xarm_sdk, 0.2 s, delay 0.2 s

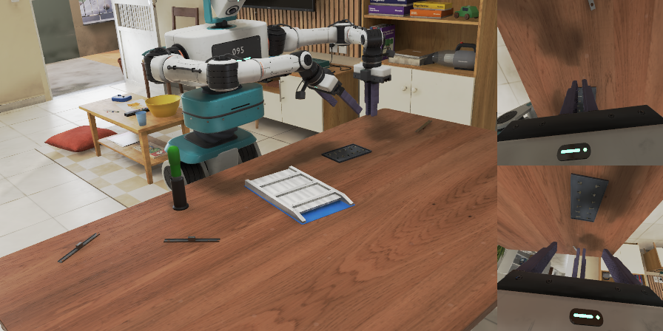R 383 257 177, 10 70 -71, -99 14 0, 114. L 388 390 122, 0 0 -100, 100 -2 0, 12. Base. Camera 1553 -1097 722, -73 57 -39, 64 77 -7
right.set_servo_cartesian([382.8, 257.0, 176.5, -179.6, 44.9, -97.7])
right.set_gripper_position(755)
left.set_servo_cartesian([388.4, 390.2, 122.2, 179.9, -0.2, 89.0])
left.set_gripper_position(77)
base.move(0.0, 0.0, 0.0)

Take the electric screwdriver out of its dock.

right.set_servo_cartesian([377.3, 227.6, 255.7, -177.1, 41.2, -93.6])
right.set_gripper_position(722)
left.set_servo_cartesian([386.1, 357.3, 101.7, 179.9, -0.2, 116.1])
base.move(-0.1, 0.0, 0.0)
